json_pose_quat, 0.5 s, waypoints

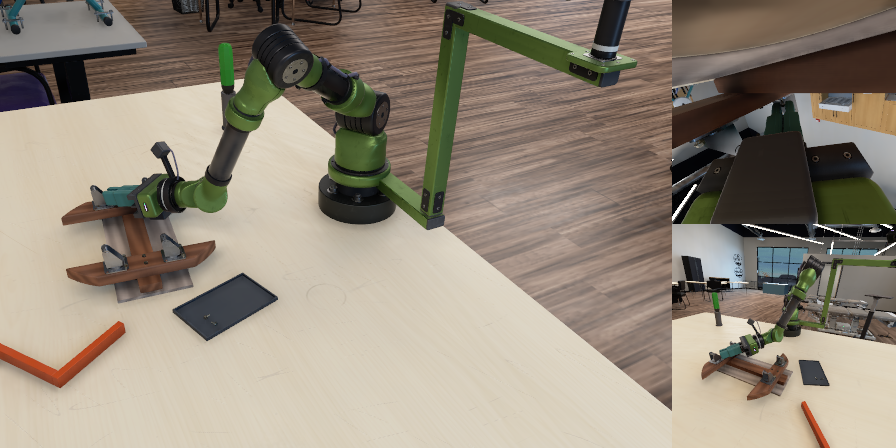R 479 -132 67, 69 -69 -21, 71 71 1, 6. Camera 602 977 674, -42 -74 -54, -88 47 3
{"arm": {"position": [0.479, -0.132, 0.067], "rotation": [0.581, 0.300, 0.718, -0.237], "gripper": 0.006}}

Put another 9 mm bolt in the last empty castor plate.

{"arm": {"position": [0.480, -0.131, 0.069], "rotation": [0.589, 0.323, 0.712, -0.207], "gripper": 0.000}}
